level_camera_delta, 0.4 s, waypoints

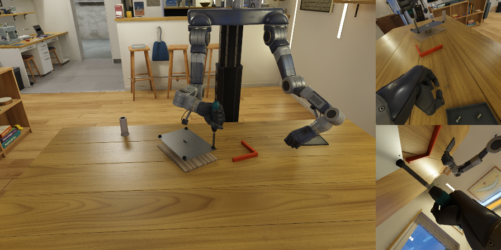R 127 471 946, 30 11 -95, 93 19 32, 0, tips 35 64 103, 20 38 68, 5 36 69, -9 32 65, -22 30 63. L 506 662 1105, -9 91 40, 98 1 21, 2, tips 18 -35 107, 19 -59 108, 6 -43 74, -10 -40 66, -21 -39 59. Base. Camera 677, -1 44 90, 100 2 0

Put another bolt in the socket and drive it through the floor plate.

R500500500500500500500t499501499i501506489m501507489r500510485l498510485 L500500500500500500501t500500500m500500499r500500500l500500500 B500500500
